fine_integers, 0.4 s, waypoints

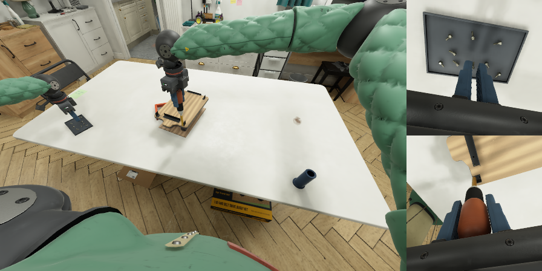R 608 248 228, -1 -2 -100, 97 -26 0, 35. L 554 861 39, 0 0 -100, 49 87 0, 9. Camera 136 28 608, 63 15 -76, 24 -97 0
60750,24841,22783,24849,19041,-294,3462,55435,86089,3900,-7935,-30365,-68,865

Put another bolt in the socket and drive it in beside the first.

60795,24915,23123,24689,19265,-367,0,55382,86004,2046,-8068,-30322,-48,933
